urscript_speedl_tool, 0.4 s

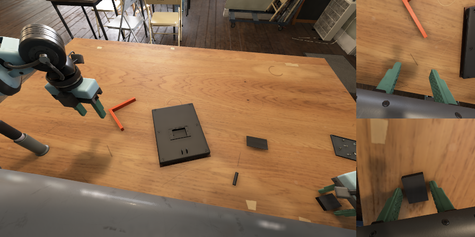R 479 534 67, 0 100 -1, -22 1 98, 52. L -267 370 290, 0 100 0, 99 0 -15, 54. Base. Head 9 54. Camera 553, 0 81 59, 100 0 0

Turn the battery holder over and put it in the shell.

speedl(in_tool([0.000, 0.000, 0.001, 0.00, 0.00, 0.00]), a=5) # right
rq_move(255) # right
speedl(in_tool([0.000, 0.000, 0.000, 0.00, 0.00, 0.00]), a=5) # left
rq_move(129) # left
set_base([0.000, 0.000, 0.000])
set_head([0.00, 0.00])
